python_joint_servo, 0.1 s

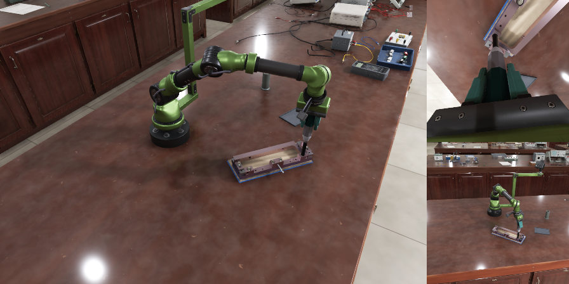R joints 10 49 36 56 -39 95 -109, 536 128 940, -3 27 -96, -99 -12 0, 34. Camera 727 -774 1572, -42 65 -63, 85 53 -2
arm.servo_j([0.166, 0.848, 0.627, 0.972, -0.685, 1.656, -1.894])
arm.gripper.move(0.034)

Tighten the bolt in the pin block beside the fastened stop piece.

arm.servo_j([0.171, 0.850, 0.629, 0.987, -0.679, 1.630, -1.884])
arm.gripper.move(0.000)
